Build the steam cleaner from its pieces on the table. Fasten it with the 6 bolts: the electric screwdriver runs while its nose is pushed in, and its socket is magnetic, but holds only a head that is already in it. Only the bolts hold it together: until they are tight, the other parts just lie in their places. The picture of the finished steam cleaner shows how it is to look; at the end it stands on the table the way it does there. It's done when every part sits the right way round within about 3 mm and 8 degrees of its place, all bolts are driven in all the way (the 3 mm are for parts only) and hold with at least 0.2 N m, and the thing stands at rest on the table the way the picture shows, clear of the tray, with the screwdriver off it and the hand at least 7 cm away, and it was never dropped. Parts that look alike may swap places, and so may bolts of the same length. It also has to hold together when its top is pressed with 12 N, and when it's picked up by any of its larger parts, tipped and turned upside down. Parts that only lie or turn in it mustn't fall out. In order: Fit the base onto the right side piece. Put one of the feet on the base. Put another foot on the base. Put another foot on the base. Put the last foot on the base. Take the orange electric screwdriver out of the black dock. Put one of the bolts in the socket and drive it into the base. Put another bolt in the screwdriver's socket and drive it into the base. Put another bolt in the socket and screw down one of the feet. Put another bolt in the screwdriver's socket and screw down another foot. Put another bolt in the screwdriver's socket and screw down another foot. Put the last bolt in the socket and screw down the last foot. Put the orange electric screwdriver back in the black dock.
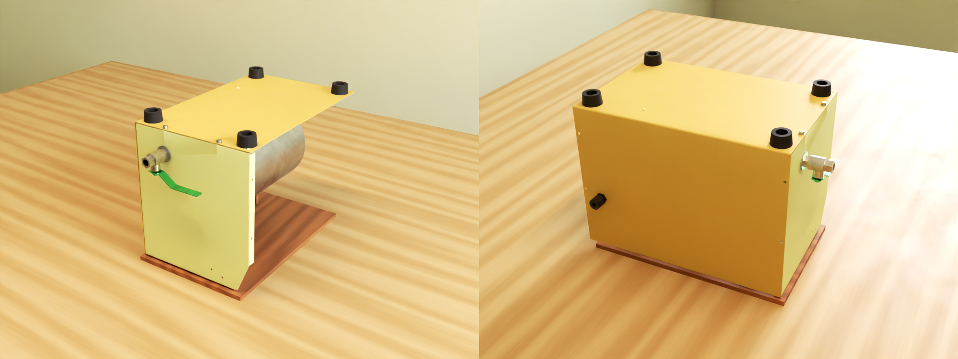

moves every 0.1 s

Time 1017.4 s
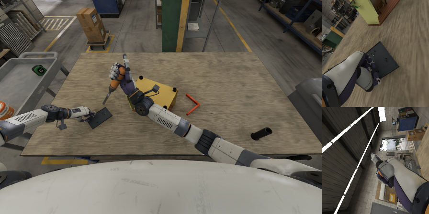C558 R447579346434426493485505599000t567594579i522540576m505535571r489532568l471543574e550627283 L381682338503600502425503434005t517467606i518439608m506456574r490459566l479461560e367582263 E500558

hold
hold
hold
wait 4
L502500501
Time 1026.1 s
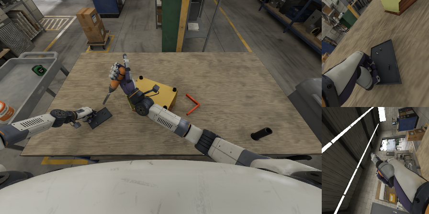C558 R448579346434426494485505599000t567594579i522540576m505535571r489532568l471543574e550627283 L383685341501600503455503411000t518460604i519445605m507456571r490460563l479461556e366581260 E500558

L500501500m500500497l500500498
L500502500t500498499m500500497r500500497l500500498
Lt500497499i500503500m500500497l500500498
L500503499m500500497r500499497l500499498
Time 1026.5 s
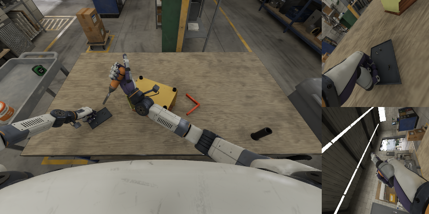C558 R447579346434425493485505599000t567594579i522540576m505535571r489532568l471543574e550627283 L383685341502600503455504411000t518460604i519446605m507456567r490460559l479460554e366582261 E500558

Lt500497499m500500497l500499498
L500502499r500499498
Lt500496499m500499498r500499498l500499499
Ll500499499
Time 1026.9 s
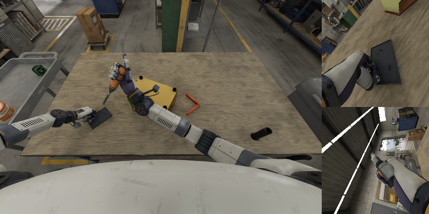C558 R447579346434425493485505599000t567594579i522540576m505535571r489532568l471543574e550627283 L383685341502600503455504411000t518460604i519446606m507456564r490459557l479459552e366582260 E500558

Li500503499r499499499
Lr499498499
Li501504499
hold
hold
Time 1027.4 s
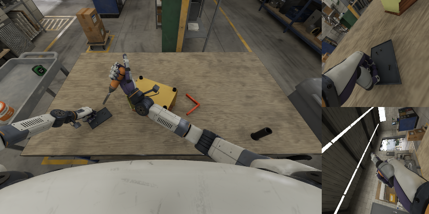C558 R447579346434425493485505599000t567594579i522540576m505535571r489532568l471543574e550627283 L383685341502600503455504411000t518460605i519446606m507455563r490457556l478458551e366582260 E500558

Lt500496498
hold
Le508535472
hold
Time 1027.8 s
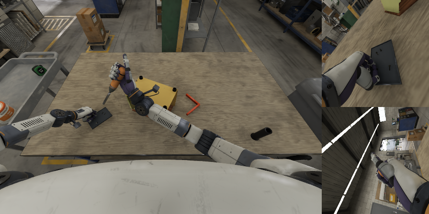C558 R447579346434425494485505599000t567594579i522540576m505535571r489532568l471543574e550627283 L384685341502600504454504411000t518459604i520446607m507455563r490457556l478458551e366584259 E500558

L496502497t501497499
L492500496t501498500i500502499m500500501r500501501l500500501
L496497499m500500502r500501502
L499493501m500500503r500501502l501501502
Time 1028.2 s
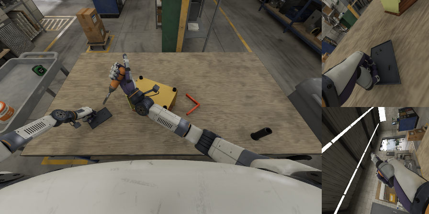C558 R447579346434426493485505599000t567594579i522540576m505535571r489532568l471543574e550627284 L383685341502600503455503411000t518459605i519446607m507455563r490457556l478458551e367590253 E500558

L497488502
L495483503i500503499r500500501
L491479504
L488478505t500497499
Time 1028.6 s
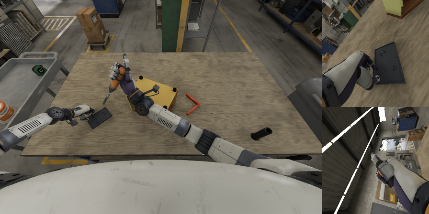C558 R447579346434425493485505599000t567594579i522540576m505535571r489532568l471543574e550627283 L381679342501600503455503411000t518459605i519447607m507455566r490458558l479459553e366586253 E500558

L491485504t500496499i501504498m500500499r500500499l500500499
Lm500500498r500499498l500499499
hold
Li501505497m500500498l500499499
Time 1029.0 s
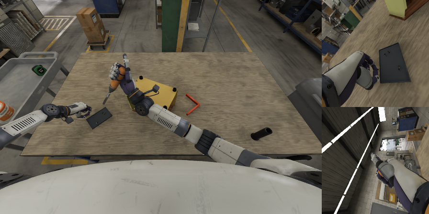C558 R448579346434426494485505599000t567594579i522540576m505535571r489532568l471543574e550627283 L379675343501600503455503411000t518459606i519446608m507455564r490457557l478458552e365584252 E500558

Lr500500499
hold
hold
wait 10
Lt501496498
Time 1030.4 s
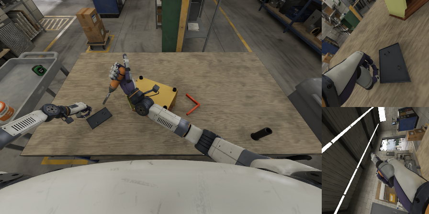C558 R447579346434426494485505599000t567594579i522540576m505535571r489532568l471543574e550627283 L379675343501600503455503411000t518459606i519447607m507455563r490457556l478458551e365584252 E500558

hold
hold
hold
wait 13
R500498502 L503499500499499498500
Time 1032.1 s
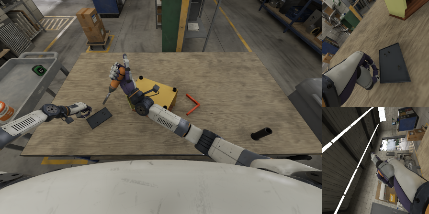C558 R447579346434426494485505599000t567594579i522540576m505535571r489532568l471543574e550627283 L379675343501600503455503411000t518459606i519447607m507455563r490457556l478458551e365584252 E500558

R501496505 L506498501497497494500
R501493507 L510497502495495491500
R501492509 L513496503493494488500
R501491510 L516494504492493487500
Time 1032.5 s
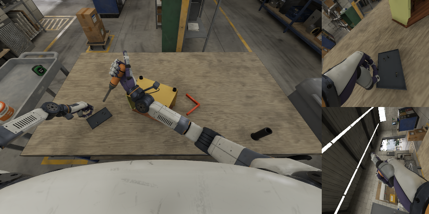C558 R448577349434425493485505599000t567594579i522540576m505535571r489532568l471543574e550626285 L384674343515599496462502408000t518459606i519447607m507455563r490457556l478458551e366585254 E500558

R501490512 L516492505492493486500
R501488514 L516491505492493485500
R501487515 L517490505492493485500
R502487516500501500500 L517489506491493485500e503502510
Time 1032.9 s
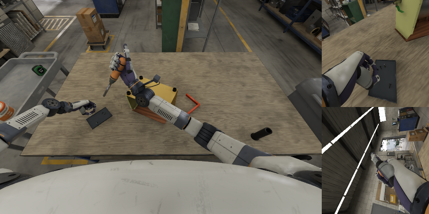C558 R448572355434425493485505599000t567594579i522540576m505535571r489532568l471543574e549623289 L391670345535593488471498404000t518459606i519447607m507455563r490457556l478458551e367587256 E500558

R502486517 L517487507491494485500
R502486517e503486519 L517485507491494485500
R502486516 L517486506491494485500
R502486516501500499500 L517484507491495485500
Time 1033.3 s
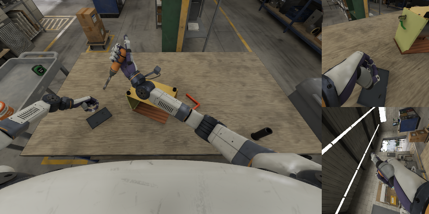C558 R449567361434425494486504599000t567594579i522540576m505535571r489532568l471543574e550618296 L399663348555581481478491403000t518459606i519447607m507455563r490457556l478458551e368588260 E500558

R503486516 L517482507491495485500
R502486516i500500495 L517479507491496485500
R502488516 L517478507490496485500
R501487516 L516476508490496485500
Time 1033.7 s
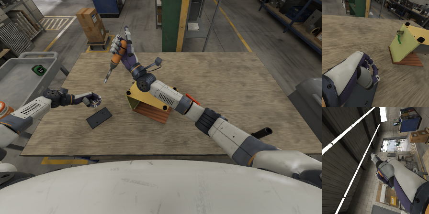C558 R450562368433426493486503599000t567594579i522540576m505535571r489532568l471543574e550613301 L406655350571565475481483403000t518459606i519447607m507455563r490457556l478458551e370589264 E500558

R501488515 L515475509490497484500
R501488514 L515474509490498484500
R502489512 L515473510490498484500
R502490511 L515472509490498485500
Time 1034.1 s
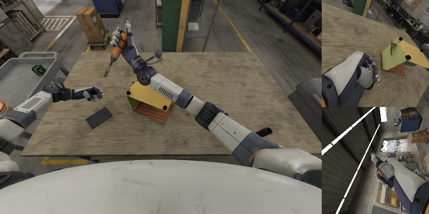C558 R451558373433426493486503599000t567594579i522540576m505535571r489532568l471543574e549608305 L413643354584544470480474406000t518459606i519447607m507455563r490457556l478458551e372590268 E500558

R502491510 L515471508490499485500e505498512
R499494508 L513469508490500485500
R497498505 L511468509490500485500
R494503501e498495505 L510469508490501485500
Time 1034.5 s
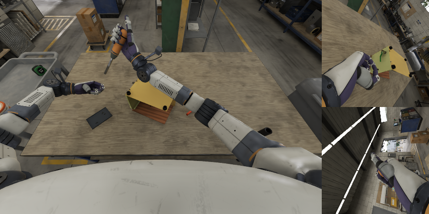C558 R450557376433426493486504599000t567594579i522540576m505535571r489532568l471543574e548605307 L418630357591522466474465410000t518459606i519447607m507455563r490457556l478458551e374590273 E500558

R494504499 L508470506491501487500
R495505498 L509473505493502490500
R496506497e499497502 L510474506495501492500
R496505497 L511480505497501495500e504501505
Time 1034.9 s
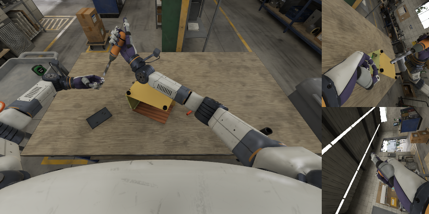C558 R448559376433426493486504599000t567594579i522540576m505535571r489532568l471543574e548604308 L422619360593506463468461414000t518459606i519447607m507455563r490457556l478458551e376590276 E500558

R497503498 L510484505498500497500
R497501499 L507492503
L503496501
R499499500501500500500
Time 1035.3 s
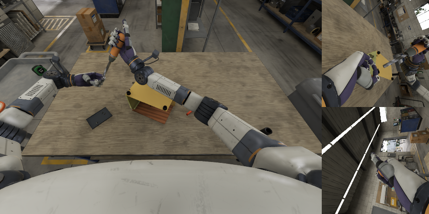C558 R447560375433426493486504599000t567594579i522540576m505535571r489532568l471543574e548603308 L424616361593504463467461414000t518459606i519447607m507455563r490457556l478458551e377590277 E500558

hold
hold
hold
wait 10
L500499500502498501500
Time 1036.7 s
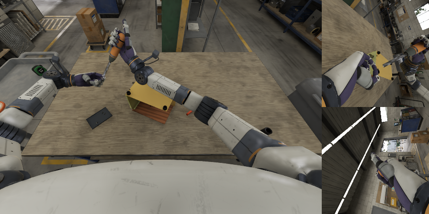C558 R447560375433426492486503599000t567594579i522540576m505535571r489532568l471543574e548603309 L424616361593504463467461414000t518459606i519447607m507455563r490457556l478458551e376590277 E500558

L500498500505494503500
L500497500508490504500t501497499
L500497499510488505500
L500497498510487505500
